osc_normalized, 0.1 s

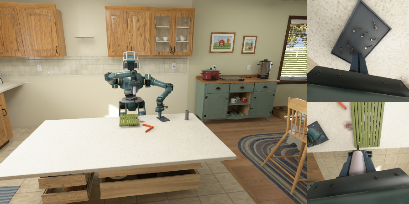R 444 16 1076, 0 0 -100, 17 -99 0, 33. L 491 294 780, 0 0 -100, 66 -76 0, 2. Base. Camera 2499 -86 1568, -95 14 -29, 15 99 0

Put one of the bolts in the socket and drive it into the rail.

[0.000, 0.000, 0.000, 0.000, 0.000, 0.000, 0.97, -0.007, -0.038, 0.056, -0.051, -0.002, 0.041, 1.00, 0.000, 0.000, 0.000]
